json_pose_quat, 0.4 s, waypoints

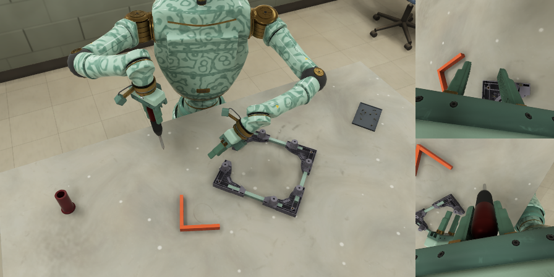R 533 -178 282, -1 10 -100, -68 -73 -7, 32. L 564 18 118, 11 -67 -73, -64 51 -57, 46. Base. Camera 1340 -66 1086, -66 5 -75, 7 100 0
{"right": {"position": [0.533, -0.178, 0.282], "rotation": [0.044, -0.929, 0.366, 0.023], "gripper": 0.032}, "left": {"position": [0.564, 0.018, 0.118], "rotation": [0.076, 0.340, -0.866, 0.360], "gripper": 0.046}, "base": [0.000, 0.000, 0.000]}

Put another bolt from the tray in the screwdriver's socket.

{"right": {"position": [0.521, -0.198, 0.284], "rotation": [0.000, -0.895, 0.446, 0.002], "gripper": 0.000}, "left": {"position": [0.571, 0.024, 0.114], "rotation": [-0.051, -0.002, -0.952, 0.301]}}
